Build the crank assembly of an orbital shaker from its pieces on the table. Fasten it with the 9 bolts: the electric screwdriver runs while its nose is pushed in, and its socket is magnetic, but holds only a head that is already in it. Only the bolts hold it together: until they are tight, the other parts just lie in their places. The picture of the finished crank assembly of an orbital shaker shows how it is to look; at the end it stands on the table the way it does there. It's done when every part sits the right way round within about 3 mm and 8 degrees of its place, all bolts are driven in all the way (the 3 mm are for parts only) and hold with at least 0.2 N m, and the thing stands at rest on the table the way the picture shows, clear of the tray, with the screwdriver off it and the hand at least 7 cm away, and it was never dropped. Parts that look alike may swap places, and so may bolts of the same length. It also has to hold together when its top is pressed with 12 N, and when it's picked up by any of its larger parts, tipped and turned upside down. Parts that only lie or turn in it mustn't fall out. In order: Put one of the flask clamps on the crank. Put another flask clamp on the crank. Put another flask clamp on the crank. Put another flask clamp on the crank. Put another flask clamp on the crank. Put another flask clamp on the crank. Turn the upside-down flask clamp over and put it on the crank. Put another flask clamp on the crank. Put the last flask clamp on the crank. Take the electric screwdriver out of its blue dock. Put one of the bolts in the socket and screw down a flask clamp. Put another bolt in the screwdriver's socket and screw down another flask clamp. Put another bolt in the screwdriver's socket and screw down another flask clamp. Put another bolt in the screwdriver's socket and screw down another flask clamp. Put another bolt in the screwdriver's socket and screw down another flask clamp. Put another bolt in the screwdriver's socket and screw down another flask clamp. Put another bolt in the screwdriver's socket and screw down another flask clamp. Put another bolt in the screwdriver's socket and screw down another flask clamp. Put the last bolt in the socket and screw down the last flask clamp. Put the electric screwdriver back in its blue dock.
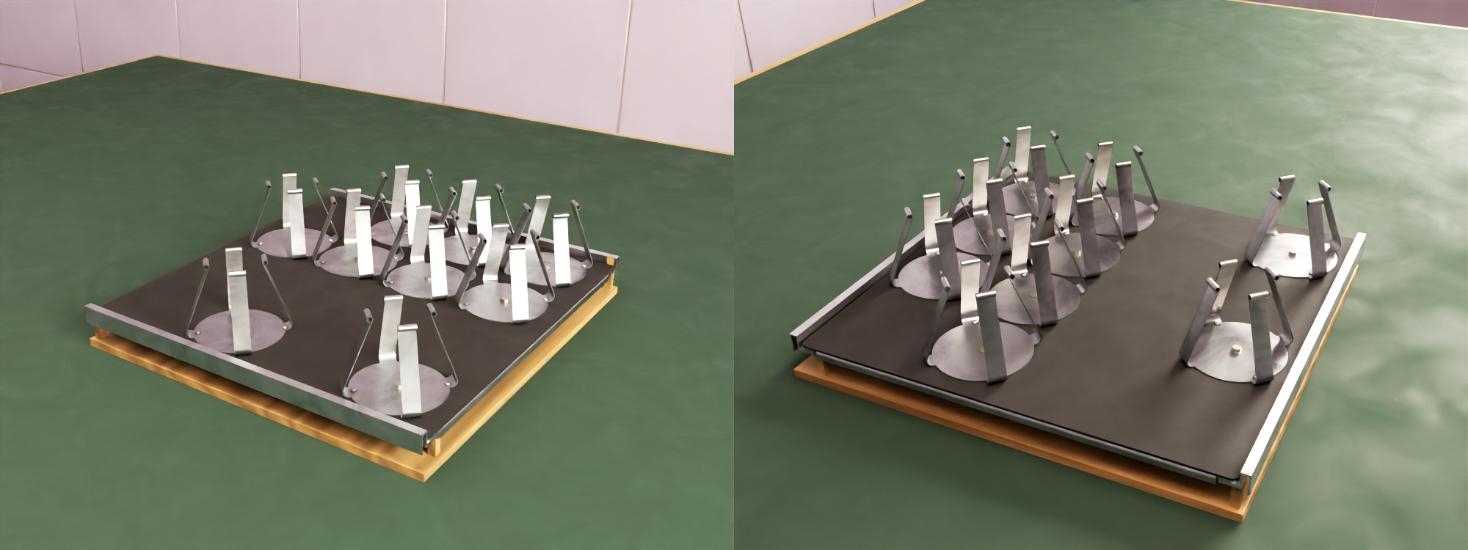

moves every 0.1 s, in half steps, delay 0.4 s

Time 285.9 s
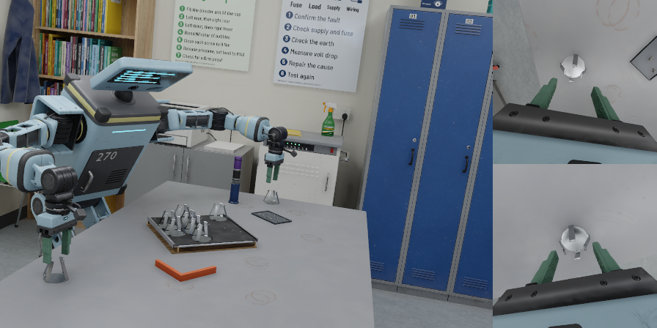C512 R392656590500600500469500405066e328594632 L549645843499600500455500410066e479584873

hold
R500500500
hold
hold
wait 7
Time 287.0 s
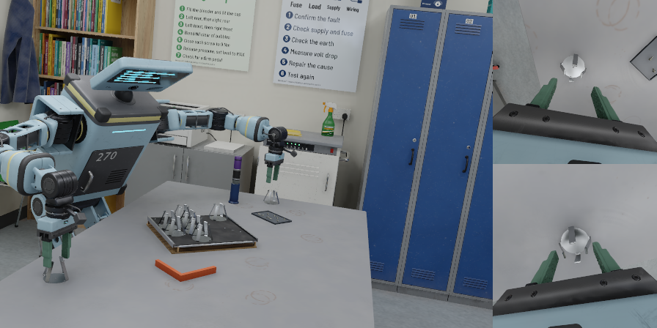C512 R392658590501600499469500405066e328595632 L549645843499600500455500410066e479584873

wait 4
R500500500500500500460
R500500500500500500460
R500500500500500500460
R500500500500500500460
R500500500500500500490
R500500500500500500490
R500496500500500500490
R500486500
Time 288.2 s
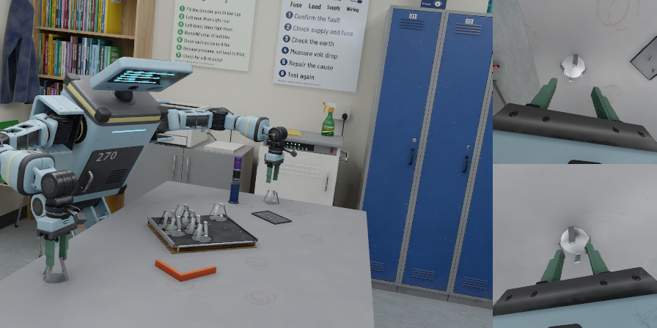C512 R392658590501600499469500405043e328595632 L549645843499600500455500410066e479584873

R500470500
R500454500
R500440500
R500432502
R503430506
R507436513
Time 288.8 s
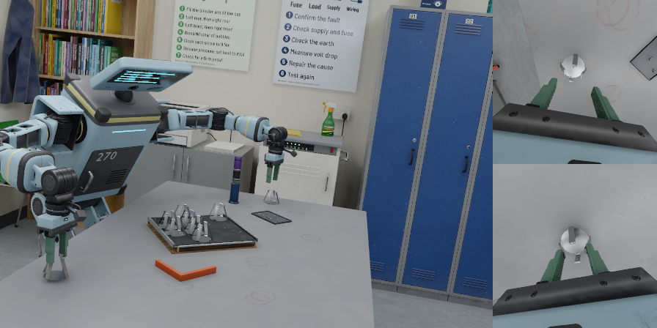C512 R392655590501600499469500405042e327594632 L549645843499600500455500410066e479584873

R515450528
R522468549e500486500
R530482570
R536492587
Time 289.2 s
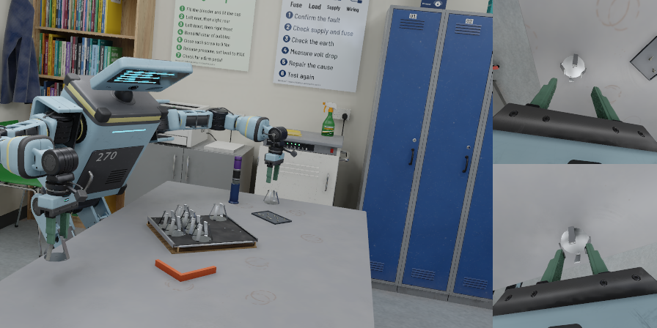C512 R392641590501600499469500405042e327591632 L549645843499600500455500410066e479584873

R539502595
R541498593
R541498593
R537498595
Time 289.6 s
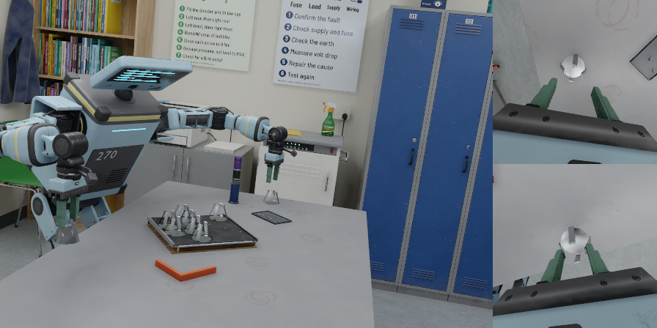C512 R395633598501600499469499405042e327588632 L549644843499600500455500410066e479583873

R535500597e531500494
R539502599 Le498500502
R543502600500502500500
R543502600
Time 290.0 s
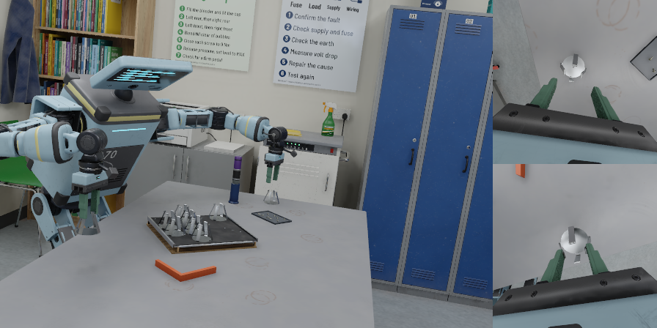C512 R405633620501600499468499405042e330589631 L549645843499600500455500410066e479583873

R541508599 L500504500500500500500
R539504599 L500500500
R537502597
R538500593
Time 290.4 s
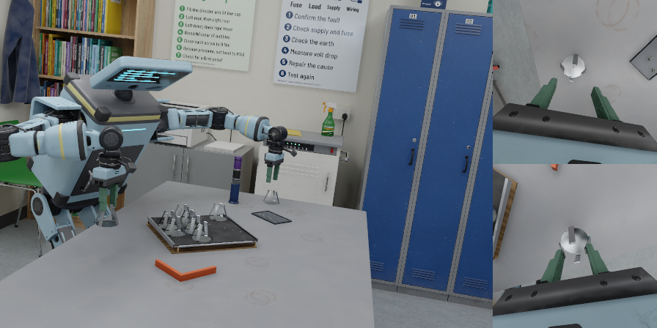C512 R413632639501600499468499405042e338589630 L549644843499600500455500410066e479583873

R540498593
R541498597e594500521
R543498600
R541500597
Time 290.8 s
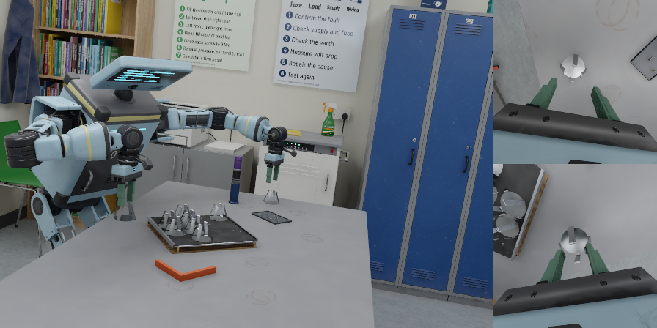C512 R423634663501600499468499405042e354592630 L549645843499600500455500410066e479583873

R541500593
R541500593
R540498589
R535496581e571486547
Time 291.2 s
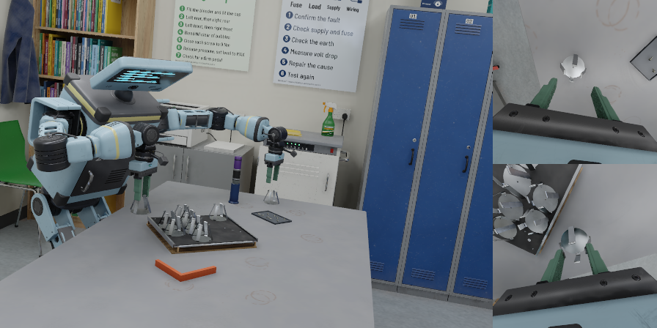C512 R431634684501600499467500405042e374592634 L549645843499600500455500410066e479583873

R525496563e550474536 Le500496500
R517498542e531474524
R510500521
R503502508
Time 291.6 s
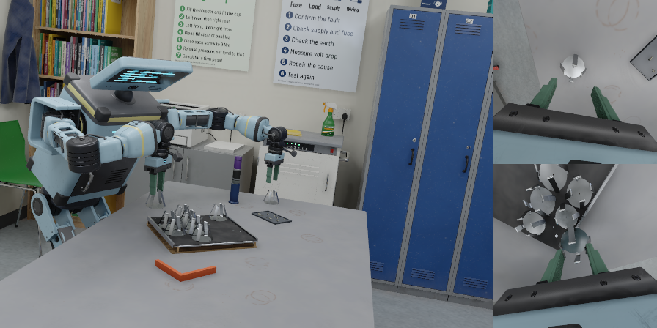C512 R440633704501600500467500405042e394593645 L549645843499600500455500410066e479583873

R502498502
hold
hold
hold
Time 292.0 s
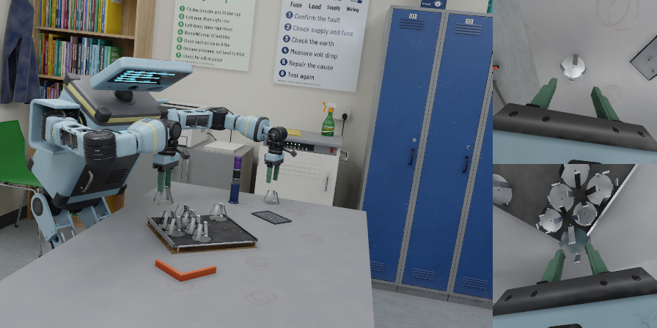C512 R445633714501600500468500405042e402588651 L549645843499600500455500410066e479583873

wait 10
R500504500
R500510502
R500520502
R500532502
R498542502
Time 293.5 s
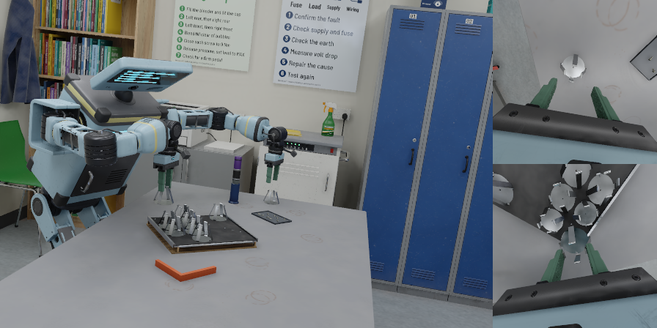C512 R445633714501600500468500405042e402588651 L549645843499600500455500410066e479583873

R500548502500498500500
R500546504e498520502
R500540502
R502530500
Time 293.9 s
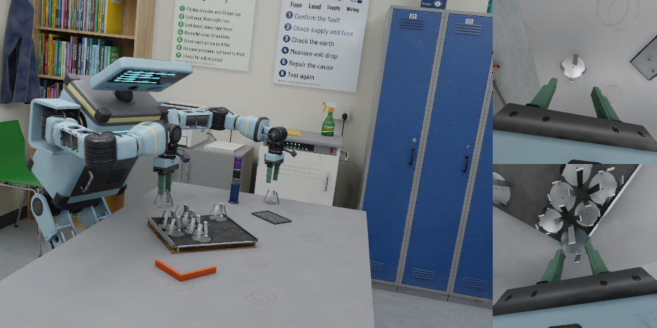C512 R445637715501600500468500405042e402591651 L549645843499600500455500410066e479583873

R500520500
R500508500
hold
hold
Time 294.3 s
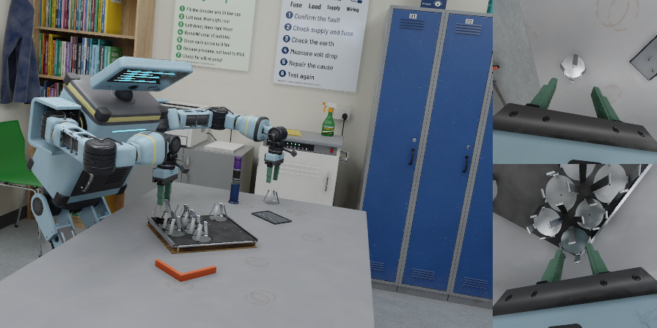C512 R445647715501600500468500405042e402595651 L549645843499600500455500410066e479583873

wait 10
R500502500
R502504500
R502504500
R502504500
R500506500
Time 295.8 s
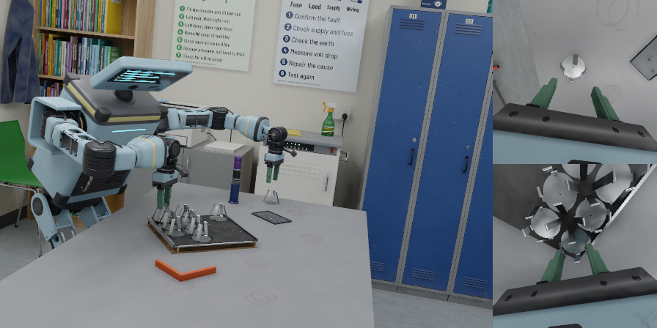C512 R445650715501600500468500405042e401597651 L549645843499600500455500410066e479583873

R500506500
hold
R498504498
hold
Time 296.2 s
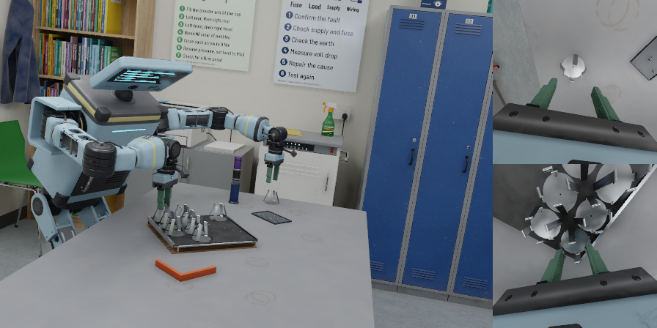C512 R445650715501600500468500405042e401597651 L549645843499600500455500410066e479583873

hold
hold
hold
hold
hold
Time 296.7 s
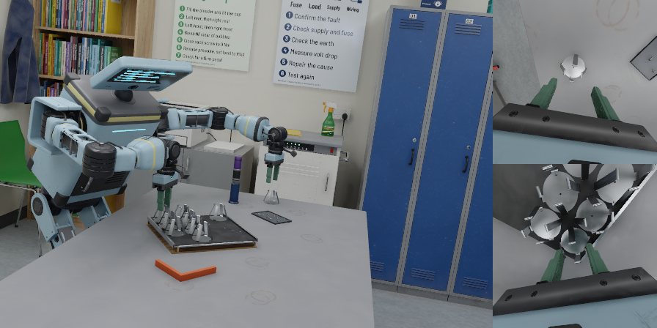C512 R445651715501600500468501405042e401598651 L549645844499600500455500410066e479583873

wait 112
R498504500500500500515
hold
hold
hold
R502498500 L500500500500498500500
R502492500 L500500498500494500500
R502486500 L498502496500486500500
R500474500 L498504496500476500500
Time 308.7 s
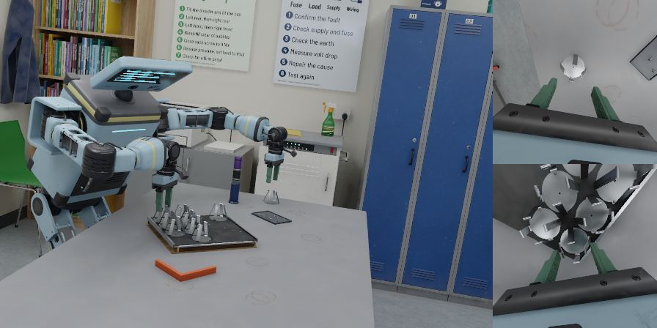C512 R445651715501600500468501405057e401598651 L549645843499600500455500410066e479583873

R500464500 L496504498500470500500
R500462500 L496504498500472500500
R500464500 L496504498500480500500
R498474500 L498502498500490500500
